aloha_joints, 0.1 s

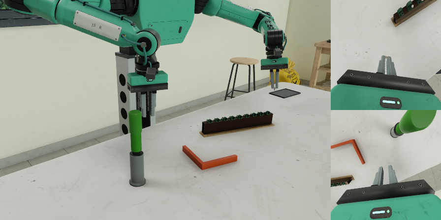R joints 101 69 -120 112 86 -71 -117, 505 -399 171, 0 0 -100, -36 -93 0, 15. L joints 53 61 -70 116 62 -72 -9, 531 288 128, 23 -11 -97, -87 -47 -16, 6. Torso joints 684. Base. Camera 1161 -896 500, -70 61 -36, 65 76 0
[0.928, 1.072, -1.224, 2.028, 1.078, -1.264, -0.155, 0.05, 1.764, 1.204, -2.088, 1.946, 1.505, -1.231, -2.036, 0.14, 0.684, 0.000, 0.000, 0.000]

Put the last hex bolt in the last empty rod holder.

[0.870, 0.972, -1.198, 2.051, 0.893, -1.232, 0.195, 0.00, 1.764, 1.204, -2.088, 1.946, 1.506, -1.231, -2.037, 0.14, 0.684, 0.000, 0.000, 0.000]
